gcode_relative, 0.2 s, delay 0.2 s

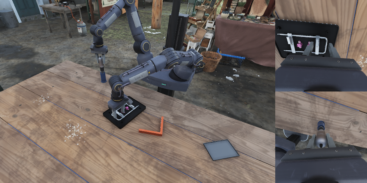R 337 -404 941, 0 0 -100, 33 -95 0, 34. L 608 -66 804, -1 0 -100, 97 -23 -1, 53. Base. Camera 1104 316 1474, -69 -36 -63, -48 88 2

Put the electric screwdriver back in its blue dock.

T1 G91 G1 X0.2 Y-0.7 Z-1.9 A0.0 B0.0 C0.0 S0.0
